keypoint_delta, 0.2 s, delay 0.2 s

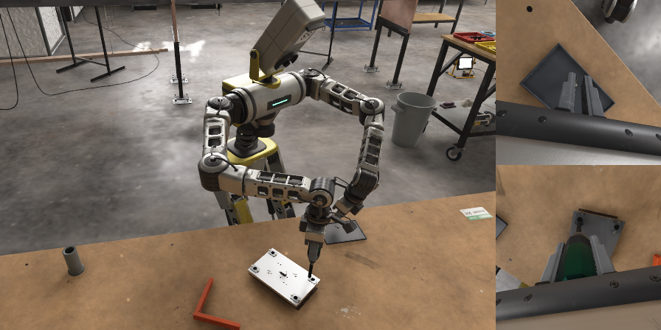R 202 778 713, 3 100 -1, -30 0 -95, 35. L 334 876 963, -22 95 22, 71 0 71, 11. Base. Camera 925, 1 57 82, 100 -2 0

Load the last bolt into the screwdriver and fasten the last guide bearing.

R500481500496501491502501509 L500525499501499501500499502 B500500500
